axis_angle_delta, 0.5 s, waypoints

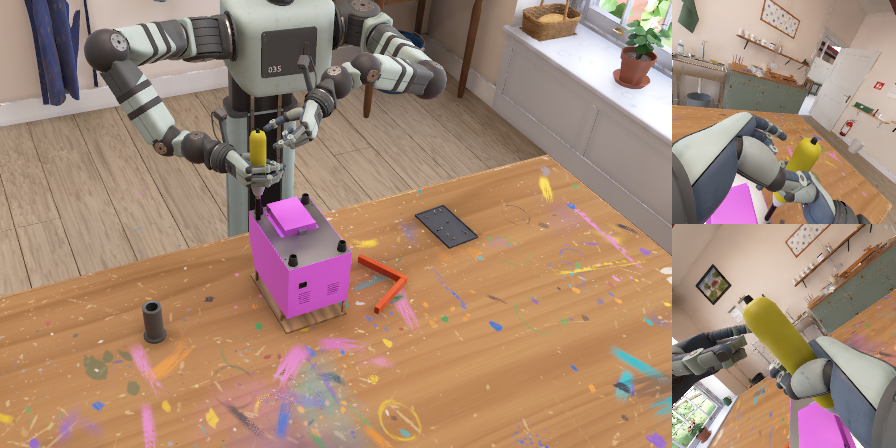R 543 -160 324, 29 96 3, 96 -29 1, 0, tips 11 44 99, 18 42 105, 3 37 103, -9 36 99. L 528 -171 391, -2 -94 -34, -100 2 0, 35, tips 12 -6 104, 12 -72 105, 5 -36 62, -9 -34 55. Base. Camera 1753 -579 1218, -71 32 -63, 37 93 7

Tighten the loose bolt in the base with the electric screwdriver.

right position: 0.0 -0.1 -0.2; rotation: 0.96 0.26 -0.06 0.3; gripper: 0.0; thumb: 0.6 2.2 -1.4; index: -0.2 -2.0 -1.1; middle: 0.2 -0.5 -0.3; ring: 0.0 0.0 0.0
left position: 0.0 0.0 0.0; thumb: 0.0 0.0 0.0; index: 0.0 0.0 0.0; middle: 0.0 0.0 0.0; ring: 0.0 0.0 0.0
base: 0.0 0.0 0.0
